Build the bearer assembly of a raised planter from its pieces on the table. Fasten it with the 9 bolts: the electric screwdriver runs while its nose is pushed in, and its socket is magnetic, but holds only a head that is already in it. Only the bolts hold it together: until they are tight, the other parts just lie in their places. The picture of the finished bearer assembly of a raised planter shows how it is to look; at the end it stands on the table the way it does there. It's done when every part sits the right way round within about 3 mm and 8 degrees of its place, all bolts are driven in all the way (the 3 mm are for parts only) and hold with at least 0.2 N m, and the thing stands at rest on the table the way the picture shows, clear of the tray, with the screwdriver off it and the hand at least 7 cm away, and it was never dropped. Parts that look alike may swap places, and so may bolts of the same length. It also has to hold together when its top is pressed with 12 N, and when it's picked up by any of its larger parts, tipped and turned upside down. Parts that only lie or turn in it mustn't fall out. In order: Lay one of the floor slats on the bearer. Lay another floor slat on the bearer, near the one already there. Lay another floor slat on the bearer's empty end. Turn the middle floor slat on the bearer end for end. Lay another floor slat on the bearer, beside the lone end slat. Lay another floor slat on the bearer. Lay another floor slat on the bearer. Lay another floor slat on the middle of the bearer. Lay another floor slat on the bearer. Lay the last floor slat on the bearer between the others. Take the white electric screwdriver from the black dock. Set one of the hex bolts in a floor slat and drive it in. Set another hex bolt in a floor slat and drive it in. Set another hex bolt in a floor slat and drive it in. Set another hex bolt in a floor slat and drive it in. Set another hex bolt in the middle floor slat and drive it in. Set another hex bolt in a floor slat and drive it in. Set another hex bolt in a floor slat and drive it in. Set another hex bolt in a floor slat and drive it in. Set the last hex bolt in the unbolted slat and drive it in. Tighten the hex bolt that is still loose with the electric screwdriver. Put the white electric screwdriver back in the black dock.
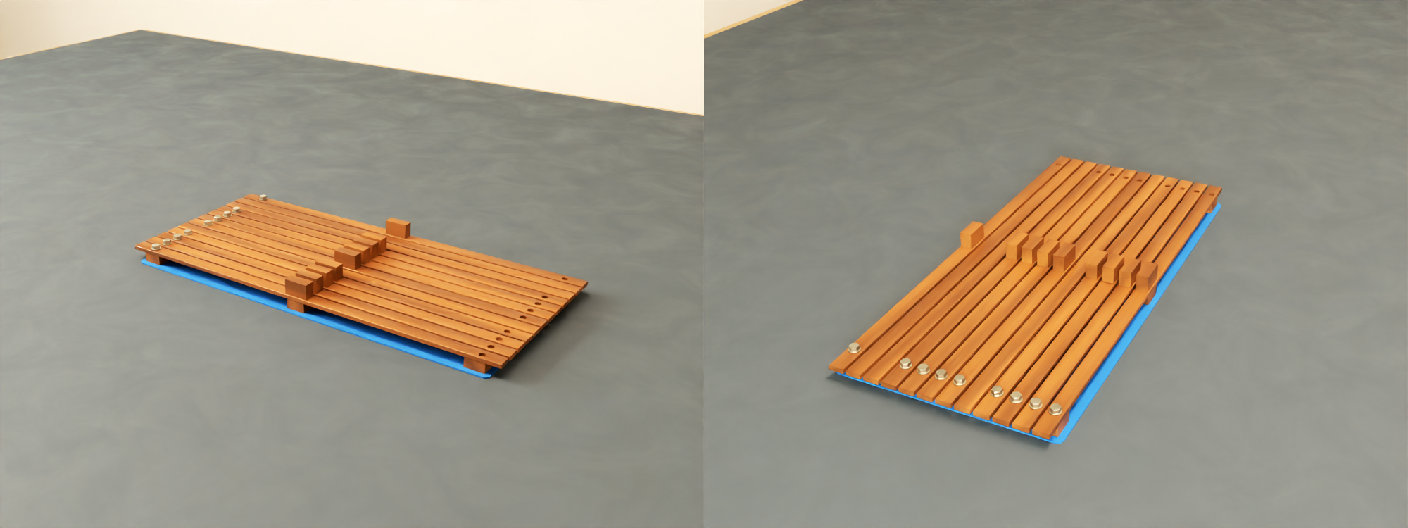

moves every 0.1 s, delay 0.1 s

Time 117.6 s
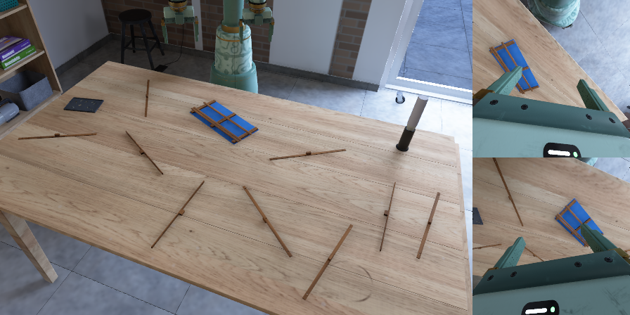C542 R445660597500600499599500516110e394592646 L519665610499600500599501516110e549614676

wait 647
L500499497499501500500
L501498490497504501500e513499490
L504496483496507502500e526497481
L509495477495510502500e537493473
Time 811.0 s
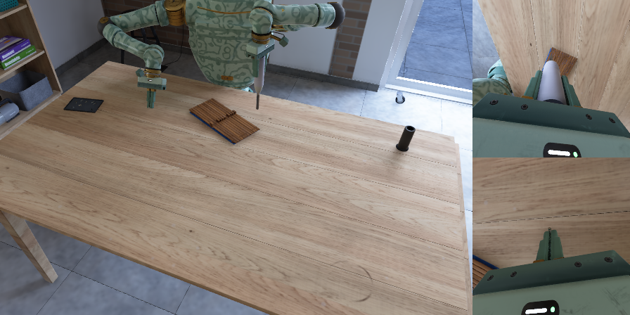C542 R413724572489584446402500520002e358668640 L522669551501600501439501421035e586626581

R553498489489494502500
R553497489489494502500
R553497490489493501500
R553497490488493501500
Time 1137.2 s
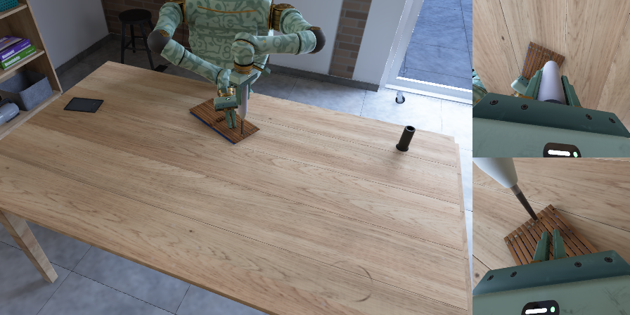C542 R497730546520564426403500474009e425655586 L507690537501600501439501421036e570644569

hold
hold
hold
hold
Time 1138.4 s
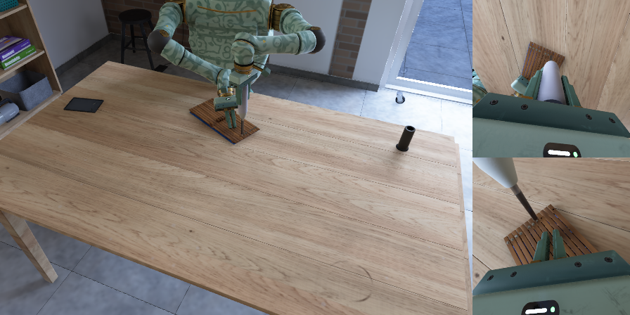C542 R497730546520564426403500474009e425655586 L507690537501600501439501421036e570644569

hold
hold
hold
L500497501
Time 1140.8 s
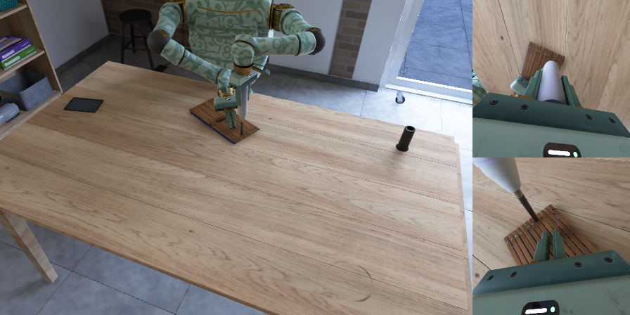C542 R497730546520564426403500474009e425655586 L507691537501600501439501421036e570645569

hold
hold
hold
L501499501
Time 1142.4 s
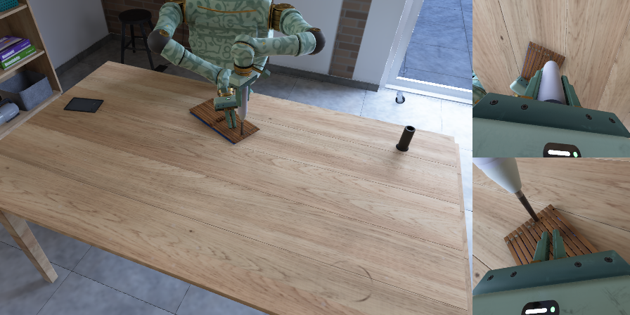C542 R497729546520564426403500474009e425655586 L507691537500600501439501421036e570645569

hold
L500502501
hold
hold
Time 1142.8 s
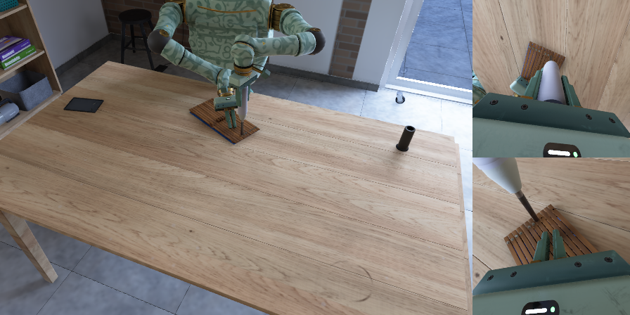C542 R497729546520564426403500474009e425655586 L507691537501600501439501421036e570645569

hold
L500502500
hold
hold
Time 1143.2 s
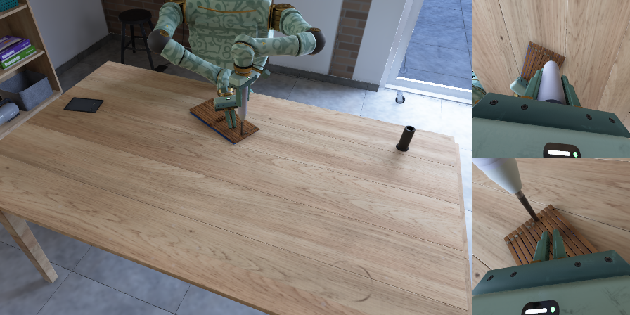C542 R497729546520564426403500474009e425655586 L507692537501600501439501421036e570645569

hold
L500502501
hold
hold
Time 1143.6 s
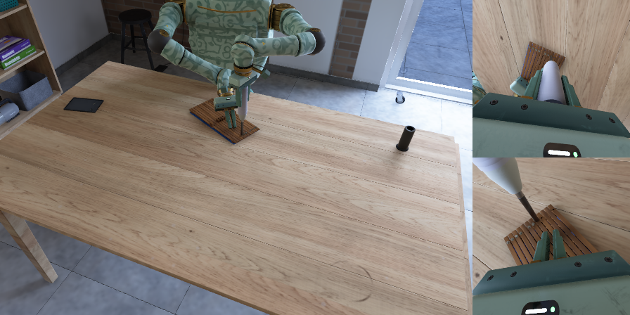C542 R497729546520564426403500474009e425655586 L507692537501600501439501421036e570645569

hold
L500502500
hold
L500502501
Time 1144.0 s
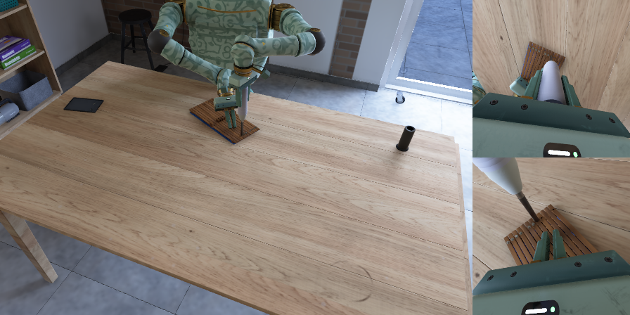C542 R497729546520564426403500474009e425655586 L507692537501600501439501421036e570646569

hold
hold
L500502500
hold
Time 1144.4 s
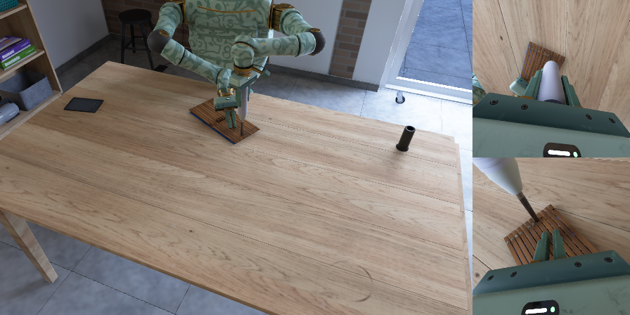C542 R497729546520564426403500474009e425655586 L507692537501600501439501421036e570646569

hold
L500502501
hold
hold
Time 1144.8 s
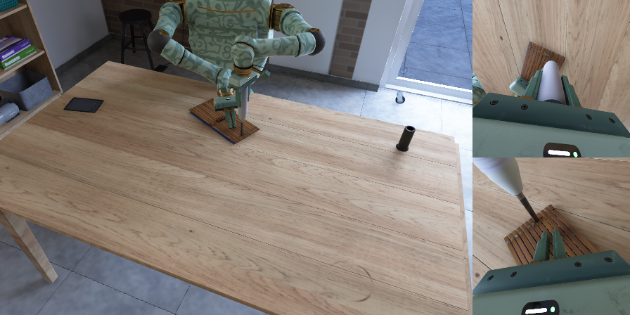C542 R497729546520564426403500474009e425655586 L507692537501600501439501421036e570646569

L500502500
hold
L500502501
L500502501
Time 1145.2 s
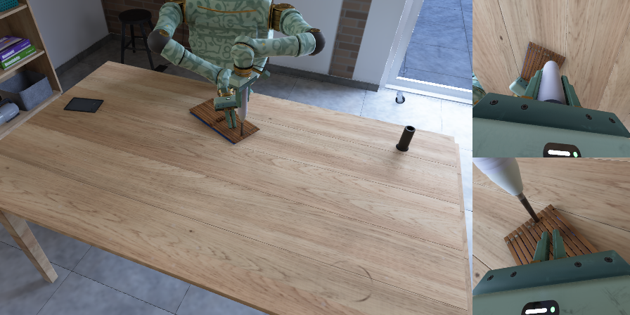C542 R497729546520564426403500474009e425655586 L507692537501600501439501421036e570646569

hold
L500502500
hold
hold
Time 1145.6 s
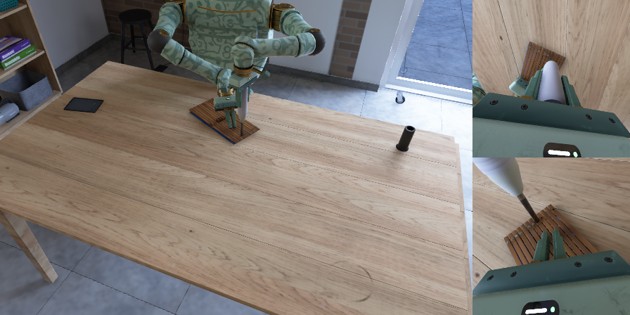C542 R497729546520564426403500474009e425655586 L507693537501600501440501420036e570646569

L500502501
hold
hold
L500502500
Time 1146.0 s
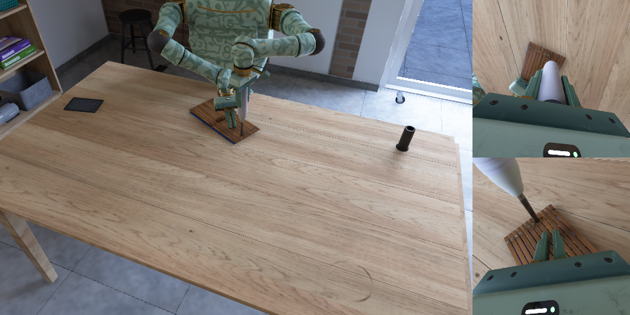C542 R497729546520564426403500474009e425655586 L507693537501600501439501421036e570646569

hold
hold
hold
hold
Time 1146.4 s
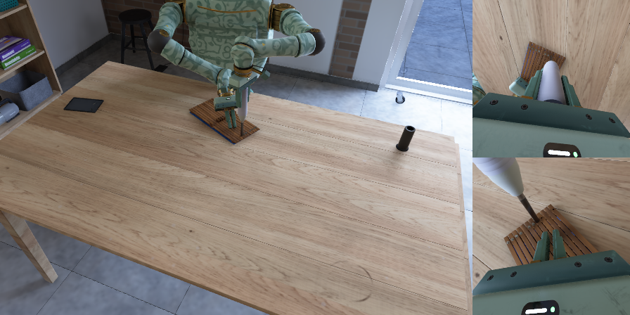C542 R497729546520564426403500474009e425655586 L507693537501600501439501421036e570646569

hold
hold
hold
hold
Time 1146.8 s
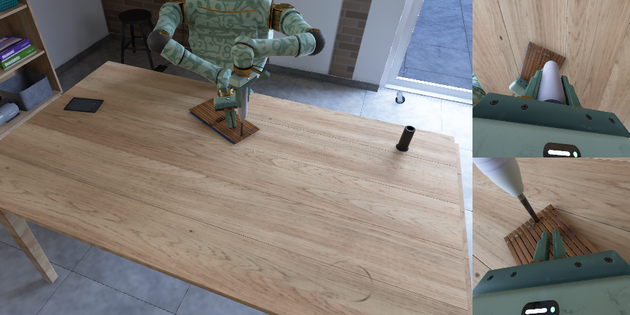C542 R497729546520564426403500474009e425655586 L507693537501600501439501421036e570646569

hold
hold
R500500500
R500502500 L500501501
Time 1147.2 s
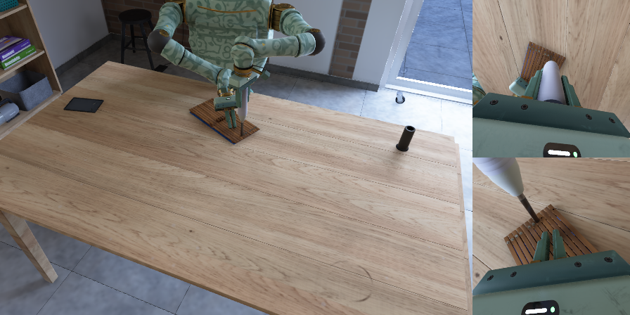C542 R497730546520564426403500474009e425655586 L507693537501600501439501421036e570646569

R500503501 L500500501
R500502501 L500498500
L500497500
R500501500 L500496500
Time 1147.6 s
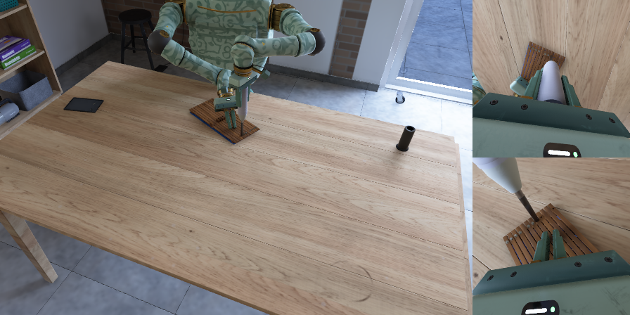C542 R497730546520564426403500474009e425655586 L507692537501600501439501421036e570646569

L500493501
R500500501 L500489501
R500496501 L500486501
R500488501 L500482501
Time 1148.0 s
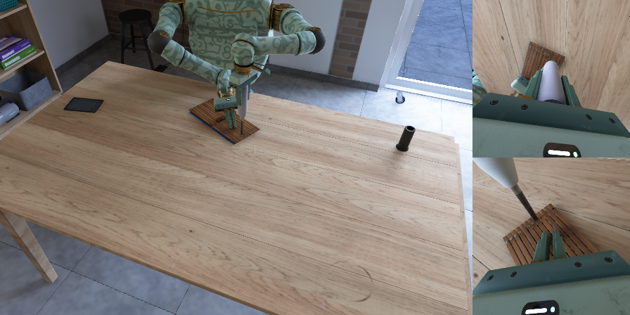C542 R497730546520564426403500474009e425655586 L507689537501600501439501421036e570644569

R496481501501501500500 L500478501500498500500
R485481504502503500500 L500479501500492500500
R472485508504505500500 L499484501500486500500
R459492512506508501500 L499489500500483500500
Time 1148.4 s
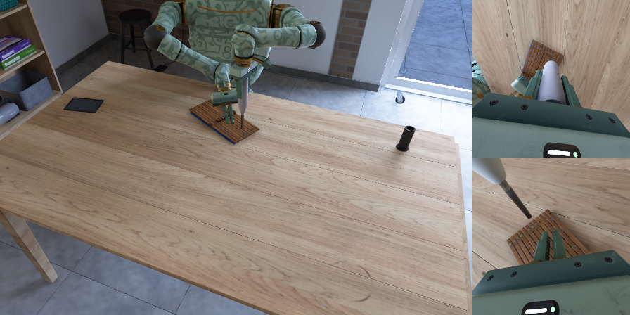C542 R491723547517566427402501478009e419648587 L507682537500600501448501414036e569638570

R451498514507510501500 L499492500500482500500
R448501515508511501500 L500493500500482500500
R447502515509511501500 L499492499499482500500
R447502516509511501500e465487516 L499492499500481500500
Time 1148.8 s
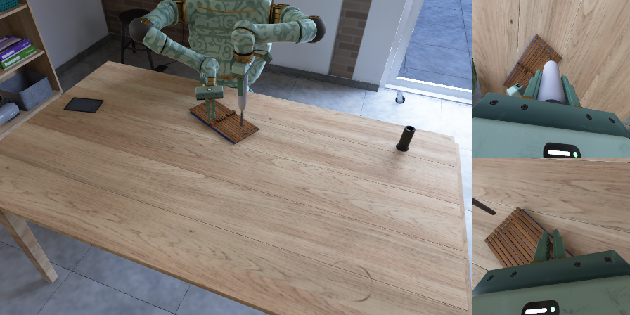C542 R469722553506574433400501493009e404644591 L506679537500600501473501404036e569634571

R447502516508510500500 L499492500500481500500
R447502517508511500500 L500492501500482500500
R446503517508511500500 L499492500500482500500
R447502516508511500500e458503530 L499492500500482499500
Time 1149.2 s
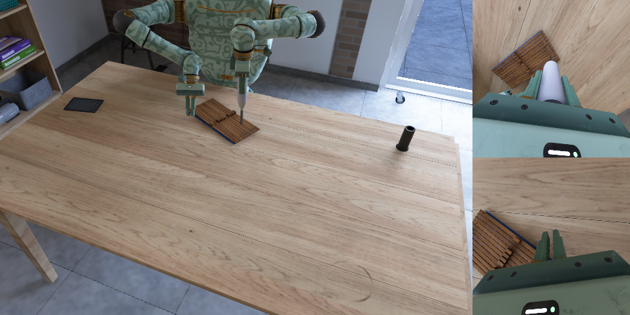C542 R446723559496581442400502508009e388640601 L506676536500600501501501400036e568629572

R448501516509511499500e456508535 L498492500500482500500
R448501517509511499500e458511540 L499492500500482500500
R448501517508510499500e461511543 L500492500500482500500
R448501517507510498500e465512545 L500492500499482500500
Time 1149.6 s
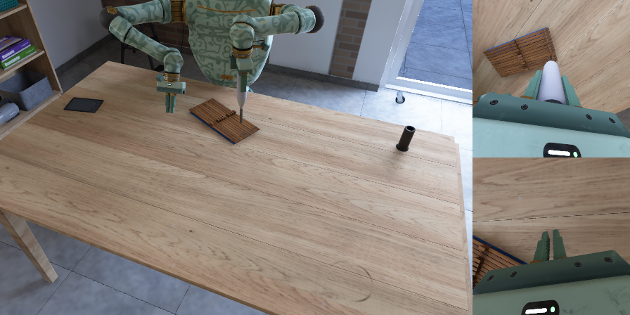C542 R421724567490589455403501525009e369644617 L505673536500600501531501405036e567625573

R448502517508511498500 L499493500500481500500
R449500515508511498500 L499491500500481500500
R449499516507510498500e481509544 L499491501500482500500
R449500516507510497500 L499492501500482500500
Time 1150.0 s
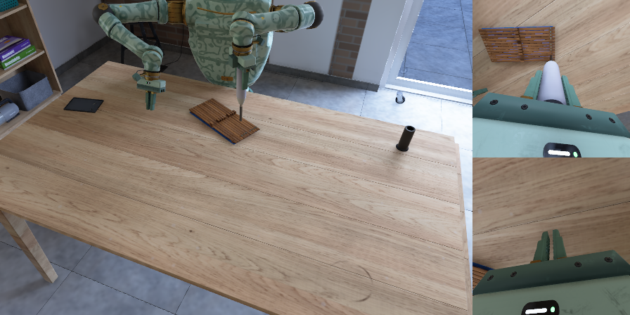C542 R402724572487593465408501538009e358648636 L505671536500600501553501415036e565622574

R449501516508511497500 L499493500500482500500
R450500515507511497500 L500494499499484500500
R450500516507510497500 L500495500500488500500
R450500516507510496500 L500495501500494500500
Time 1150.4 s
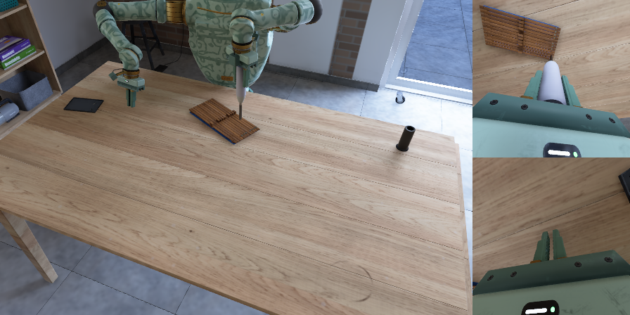C542 R380725579488597478415501552009e354651653 L504669536499600501571501430036e564619576

R450501516507511496500
R451500516506511496500e499501518
R451499516506510496500 L500499501500500500500
R451499516506510495500
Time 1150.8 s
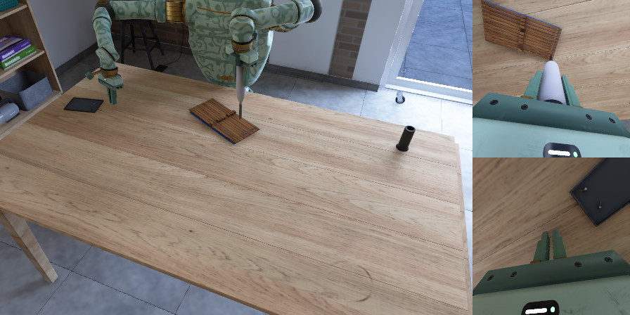C542 R356725586493599490425501566009e353653661 L504669536499600501572501431036e564618576

R452501516506510495500
R456499514505510496500
R463498513505508497500 L501497501
R473498510504506498500
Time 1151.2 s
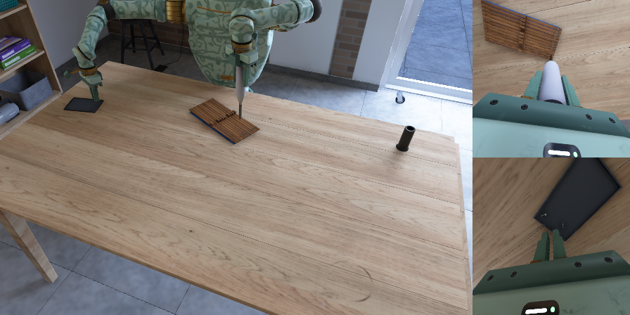C542 R338725592499600498434501575009e353653662 L504669536500600501572501431036e564618576

R483499506502507498500
R492500502501514499500
R497499501500524501500
R500499500500537501500
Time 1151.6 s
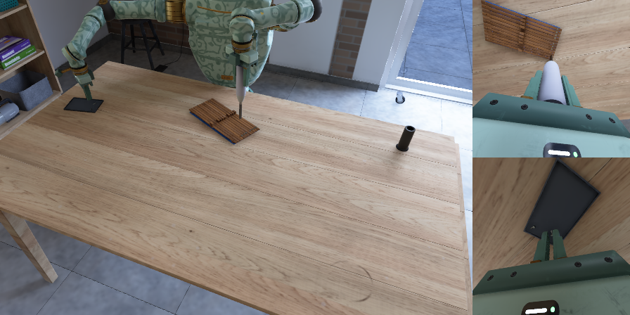C542 R335725592500600500451500587009e353653661 L504669536500600501572501431036e564618576

R501499501500546500500
R500500501500550500500
R500500501500550500500
R500499501500550500500
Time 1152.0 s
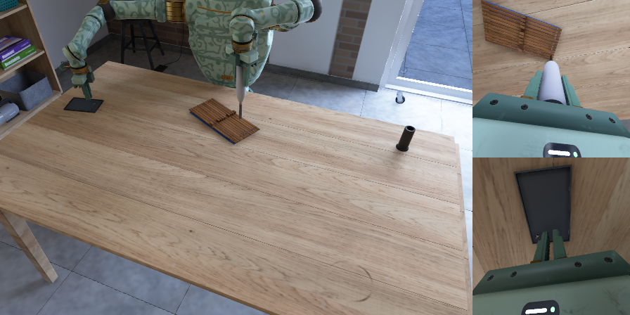C542 R335726593500600500529500596009e353653661 L504669536500600501572501431036e564618576

R500499501500551500500
R500499501500551500500
R501499501500550500500
R501499501500550500500
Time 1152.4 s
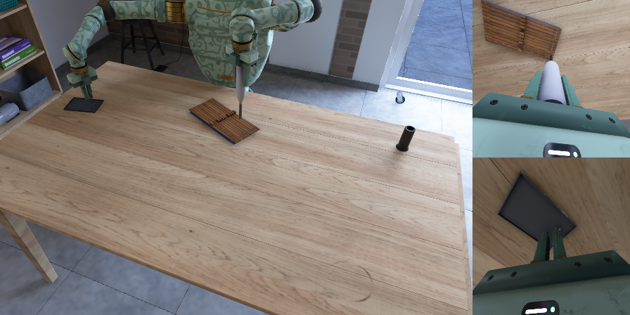C542 R335725593499600500581501559009e353654661 L504669536500600501572501431036e564618576

R500500500500550500500e500496498
R500500500500550500500
R500499501500551500500
R501499501500551500500
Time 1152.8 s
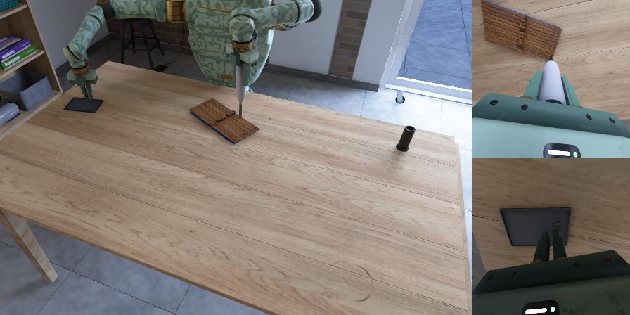C542 R335726593499600500599501488009e353653661 L504669536500600501572501431036e564618576

R501499500500550500500
R500499501500550500500
R500499501500547500500
R500499501500538500500
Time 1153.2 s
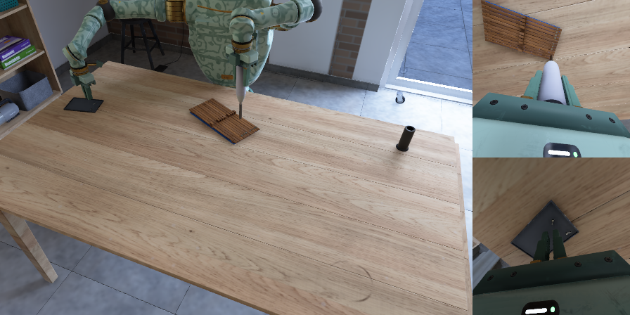C542 R335725593499600501566501425009e353653660 L504669536500600501572501431036e564618576

R500500500500526500500
R500503501500513500500
R500505501
R500506501
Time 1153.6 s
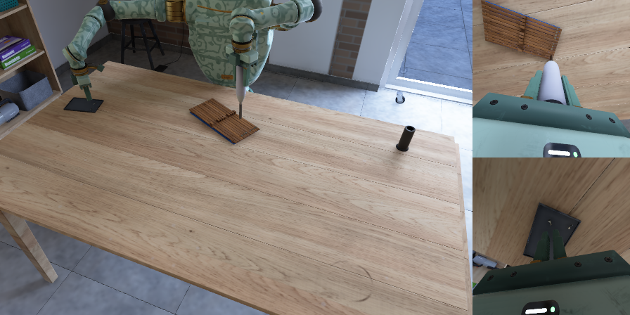C542 R335727593500600501546501411009e353653660 L504669536500600501572501431036e564618576

R500505501
R500503501
R501500500499500500500
hold
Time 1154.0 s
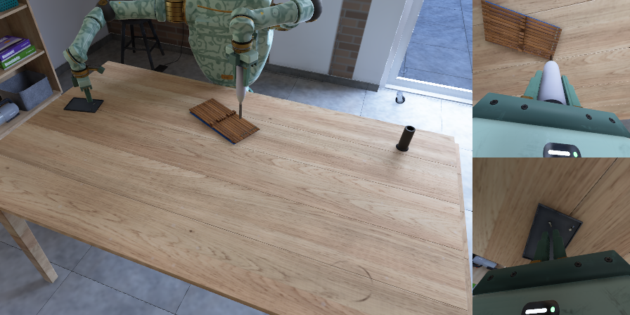C542 R335728593499600501546501411009e353653660 L504669536500600501572501431036e564618576

R500499501
hold
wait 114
R501501501
R501503501500499500500
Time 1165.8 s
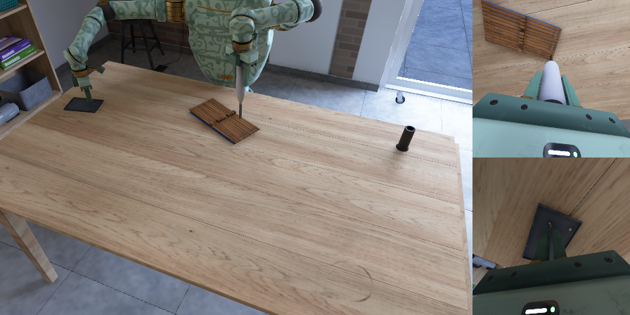C542 R335728593500600500546500411009e353653660 L504669536500600501572501431036e564618576

R501505501
R501505501500498500500
R501505501
R501504501500499500500
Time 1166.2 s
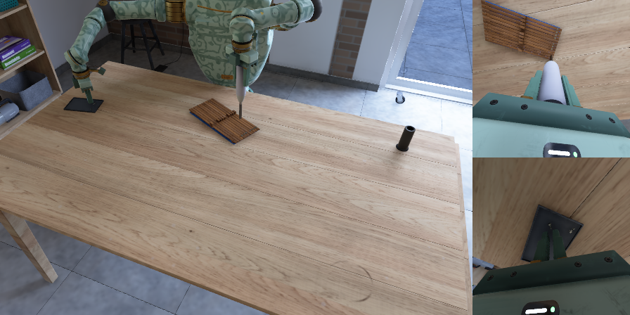C542 R336731593500600500548500412009e353654660 L504669536500600501572501431036e564618576

R501504501500499500500
R501504501500498500500
R501504501
R501504501500499500500
